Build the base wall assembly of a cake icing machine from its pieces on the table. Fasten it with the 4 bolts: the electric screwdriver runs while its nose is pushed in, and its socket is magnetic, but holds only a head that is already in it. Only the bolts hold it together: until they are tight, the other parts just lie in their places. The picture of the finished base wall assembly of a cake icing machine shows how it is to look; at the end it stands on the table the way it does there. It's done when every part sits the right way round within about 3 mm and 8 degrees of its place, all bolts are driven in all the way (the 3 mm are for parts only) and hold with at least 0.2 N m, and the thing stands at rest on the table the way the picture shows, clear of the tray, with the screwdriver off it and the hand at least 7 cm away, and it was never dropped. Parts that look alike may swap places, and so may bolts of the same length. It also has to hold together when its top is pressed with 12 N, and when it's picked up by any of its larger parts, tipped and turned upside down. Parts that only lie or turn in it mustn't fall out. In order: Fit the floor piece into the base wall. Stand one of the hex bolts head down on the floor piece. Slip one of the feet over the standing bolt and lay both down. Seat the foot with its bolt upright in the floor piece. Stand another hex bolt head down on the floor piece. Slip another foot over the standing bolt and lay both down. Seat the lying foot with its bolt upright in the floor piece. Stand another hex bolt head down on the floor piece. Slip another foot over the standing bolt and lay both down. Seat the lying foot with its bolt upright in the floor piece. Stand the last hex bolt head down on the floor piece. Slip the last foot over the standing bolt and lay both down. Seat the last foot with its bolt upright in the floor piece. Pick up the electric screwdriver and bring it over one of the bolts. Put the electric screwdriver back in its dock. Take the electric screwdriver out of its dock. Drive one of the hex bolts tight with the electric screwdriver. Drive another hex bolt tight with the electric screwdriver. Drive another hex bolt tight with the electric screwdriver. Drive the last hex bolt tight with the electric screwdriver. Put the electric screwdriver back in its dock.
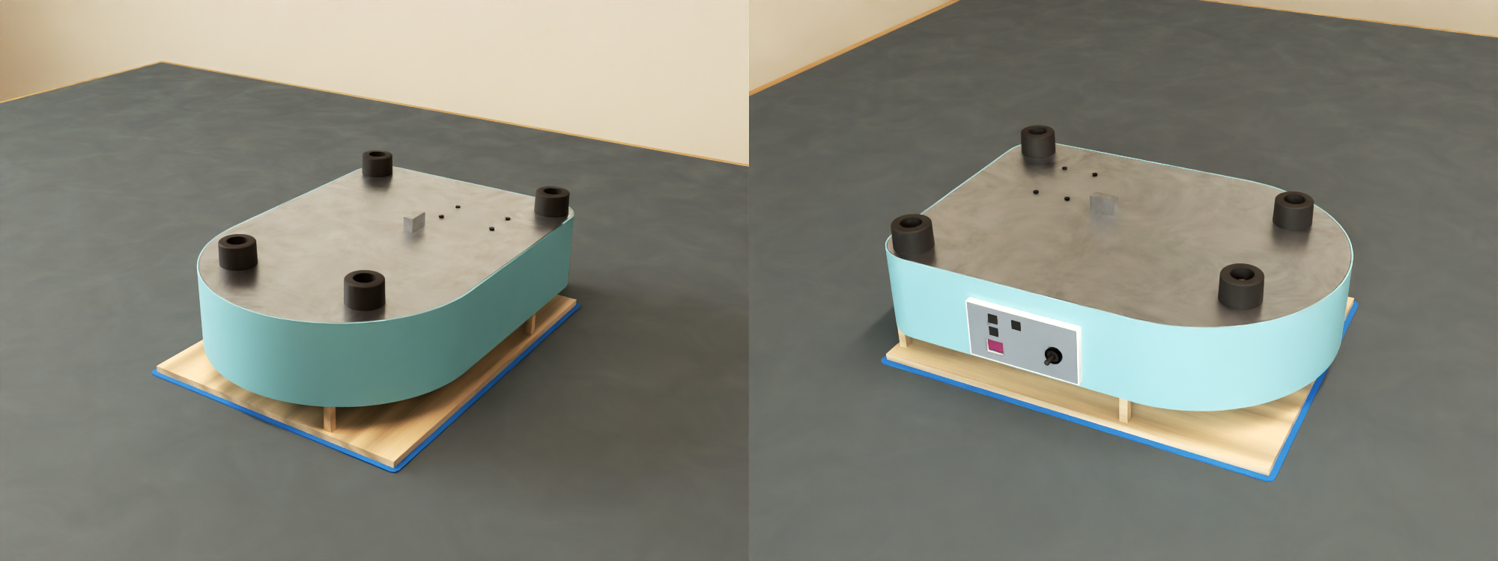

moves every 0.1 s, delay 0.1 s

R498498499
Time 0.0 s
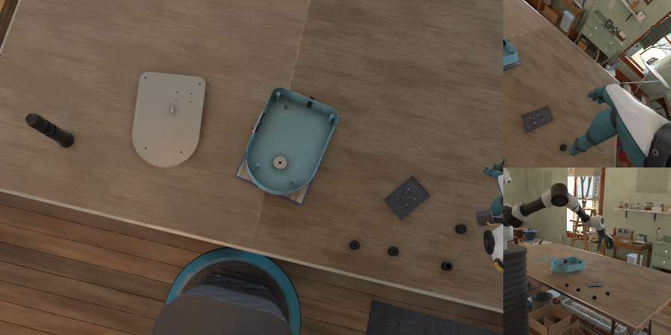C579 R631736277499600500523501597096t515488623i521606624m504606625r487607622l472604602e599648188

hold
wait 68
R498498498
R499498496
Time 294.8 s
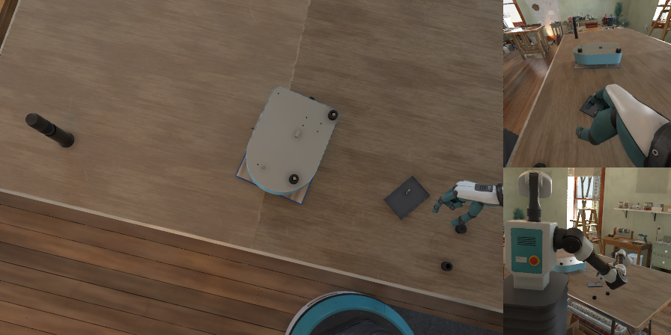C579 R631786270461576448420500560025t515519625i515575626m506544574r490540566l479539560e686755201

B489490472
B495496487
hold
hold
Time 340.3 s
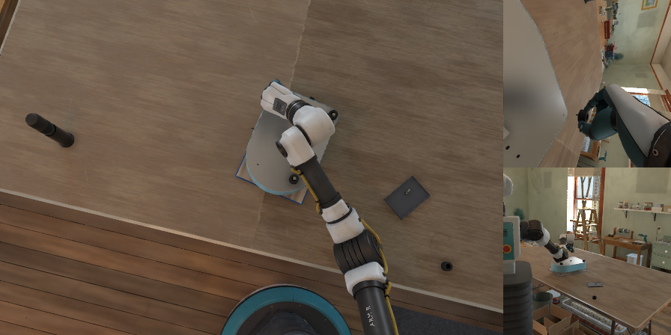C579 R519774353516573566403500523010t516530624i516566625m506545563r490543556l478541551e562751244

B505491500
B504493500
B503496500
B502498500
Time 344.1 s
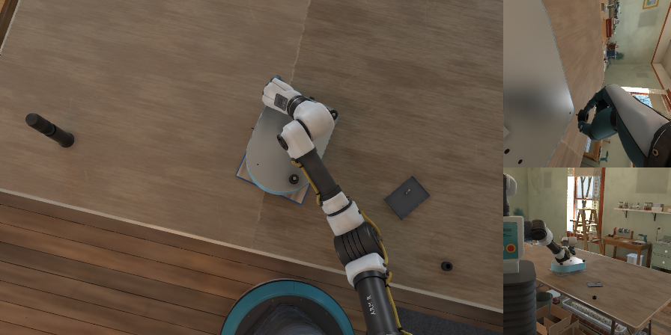C579 R520781358516573566403500523010t515530624i516566625m506545563r490543556l478541551e563753248

R500507494502500501500t501510497i501490497
R500509494t501509498i501491498
R501508496t501508498
R500504499i501492498
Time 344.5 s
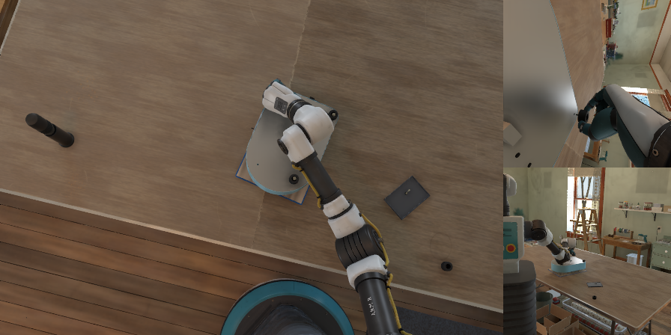C579 R520783357515572567403499523010t515530624i515566625m506545563r490543556l478541551e564755246

R500502500t501507498
R499499501i500493498
R500499501i501493498
Rt500507499
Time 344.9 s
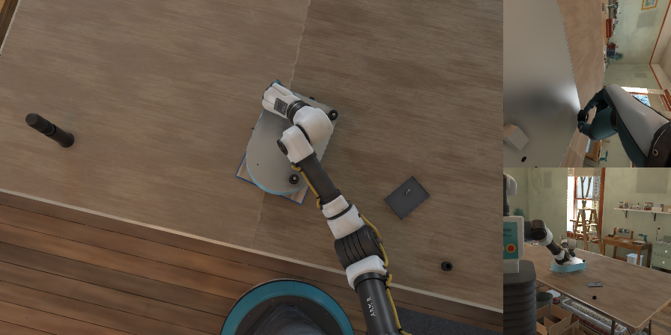C579 R520786358515572567403499523011t516529624i515566625m506545563r490543556l478541551e564755246

R500498499
Ri501494499l501500501
R500498497m500500501
Rr500500501
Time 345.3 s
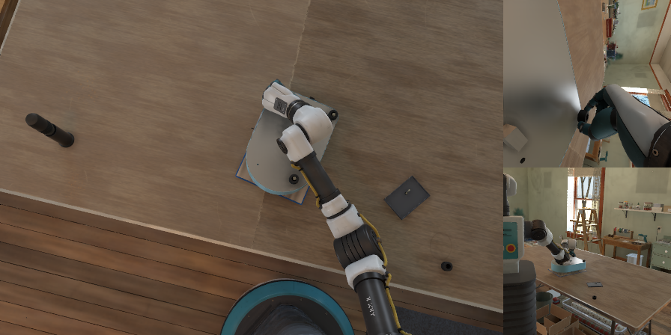C579 R520786358515572567403499523011t515529625i516566625m506545563r490543556l478541551e563755247

R501498497
R501497498
hold
hold
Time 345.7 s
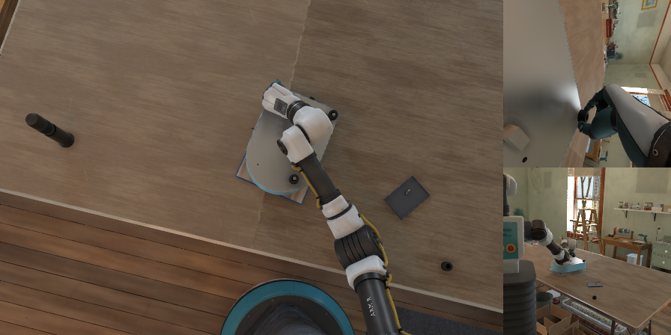C579 R520786358515572567403499523011t515530624i516567625m506545564r490543557l479541552e564755246

hold
hold
hold
Rt500506498
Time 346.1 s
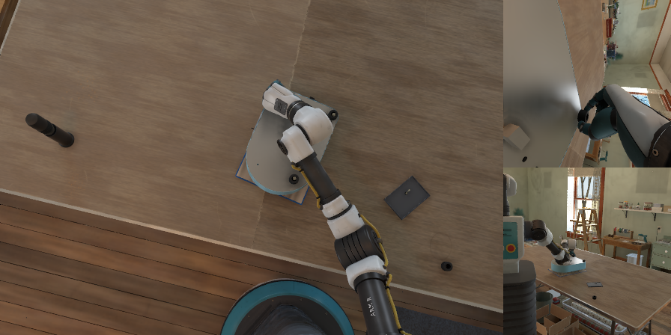C579 R520786358515572567403499523011t515530624i516567625m506545564r490543557l479541552e564755246

hold
hold
hold
hold
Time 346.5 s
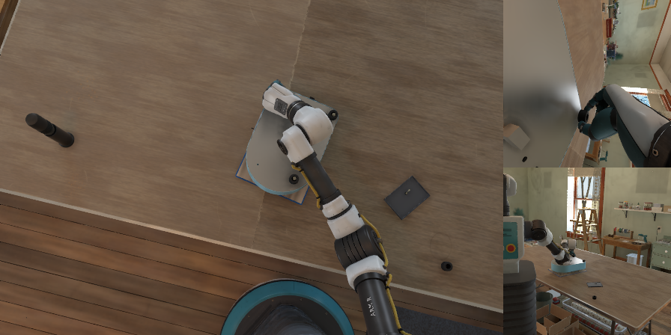C579 R520786358515572567403499523011t515529624i516567625m506545564r490543557l479541552e564755246

hold
hold
Rt501506499
R500500499500500499500
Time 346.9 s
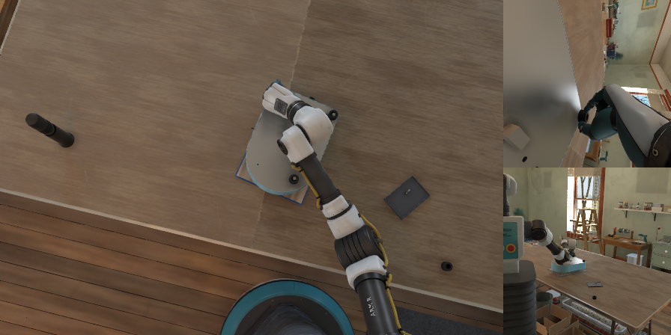C579 R520786358515572567403499523011t515529624i516567625m506545564r490543557l479541552e564755246

R499501499
hold
R499499499
R500500499
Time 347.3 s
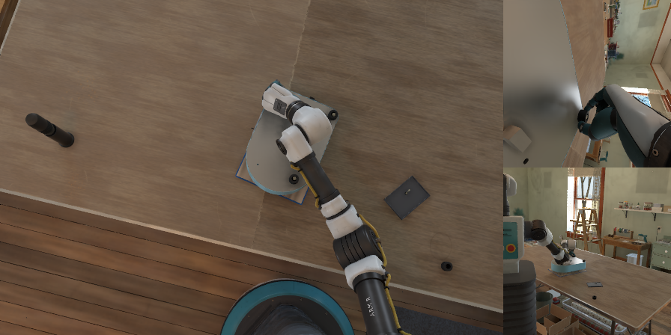C579 R520787358516572567403500523011t515529624i516566625m506545564r490543557l479541552e563755246

R500501498
hold
R500497498
R500497499
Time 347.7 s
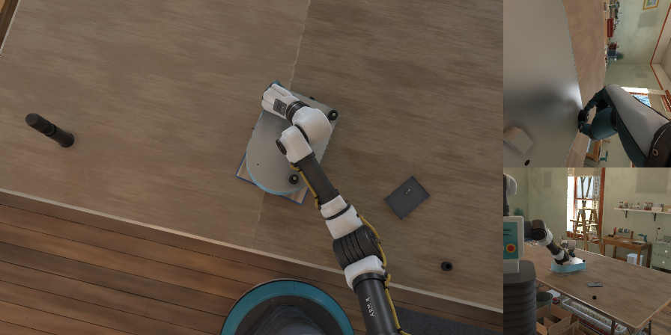C579 R520787358515572568403500523011t515529624i515566625m506545564r490543557l479541552e563755246

hold
hold
hold
hold
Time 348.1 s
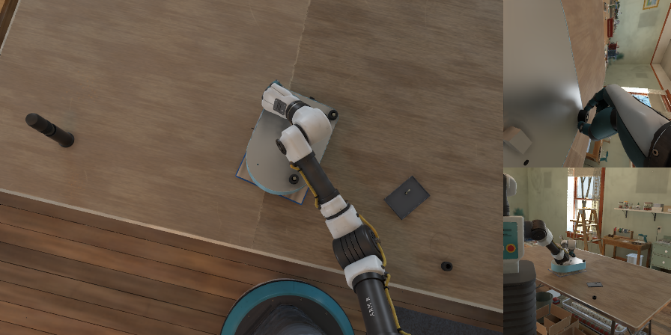C579 R520787358516572567403500523011t515529624i516566625m506545564r490543557l479541552e563755246

Rt500504499i500496499
Rt500501500i500499500
Rt500498500i500502500
Rt500496500i500504500
R501498498t500492500i500507500m500500502r500499501l500499501
Ri500505500m500499505r500498504l500498503
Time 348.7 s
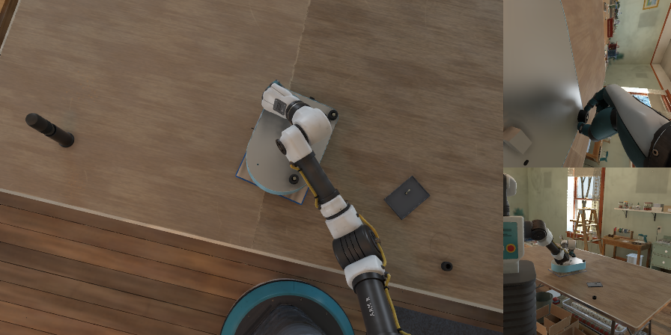C579 R520787358516572567403500523014t515527625i515568625m506545564r490543557l479541552e563755246

Rm500499507r500500504l500498505
Rm500500506r500500504
Rm500500505r500501503l501500503
Rr500500502
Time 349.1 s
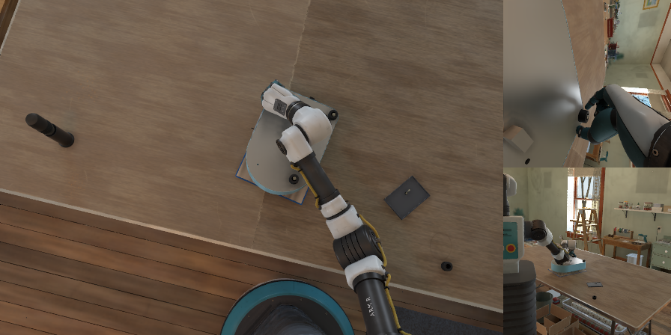C579 R520787358516572567403500523023t515521625i515573625m506543570r490542561l478539556e563755246

Rr500500502l500500502
Rl500500502
Rr500499501
Rr500499501
hold
Rr500499501
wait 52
Rt500497500i500504501
Rt500488502i499514502
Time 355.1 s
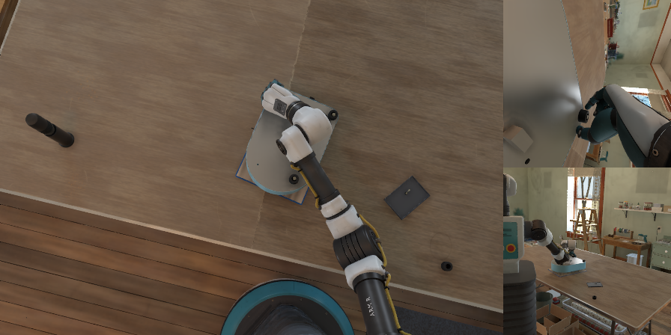C579 R520787358516572567403500523023t515520625i515574625m506544574r490540566l479539559e563755246

Rt500477501i500524500
Rt500474499i500525498
Rt500480497i500518497
Rt500489497i500509498
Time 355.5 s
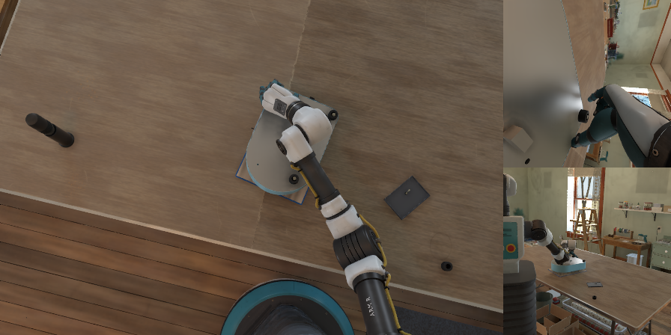C579 R520787358516572567403500523061t515496625i515600625m506544574r490540566l479539559e563755246

hold
hold
hold
hold
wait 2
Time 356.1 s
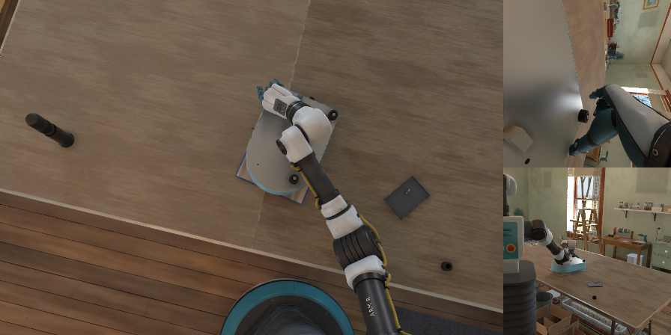C579 R520787358516572567403500523071t515488623i515606624m506544574r490540566l479539559e563755246

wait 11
R500497499
R499490499
R499482499t500508502i500492502
R500473498t500516501i500483500
R500469498t500516499i500484498
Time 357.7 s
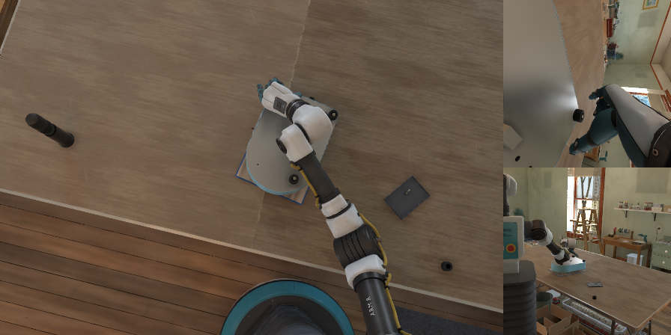C579 R520783358516572567403500523065t515492624i515601625m506544574r490540566l479539559e563754247

R500471498t500511495i500488492
R499478498t500509489i501488483
R500488498t501510485i501489486
R500494498t501511487i501491491
